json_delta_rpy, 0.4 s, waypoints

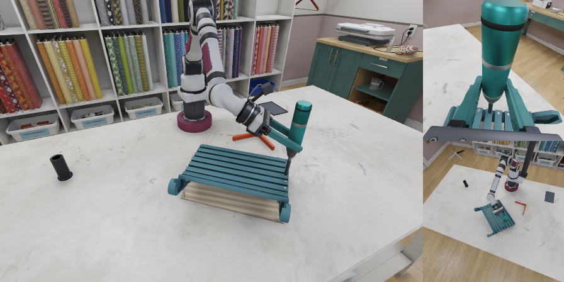R 566 82 218, 55 69 -46, 78 -62 0, 38. Camera 926 -336 564, -75 35 -56, 42 91 0

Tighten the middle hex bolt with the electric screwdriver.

{"arm": {"position": {"x": -0.1, "y": -0.2, "z": 1.0}, "rotation": {"roll": 0.0, "pitch": -0.1, "yaw": 0.0}, "grip": 0.00}}
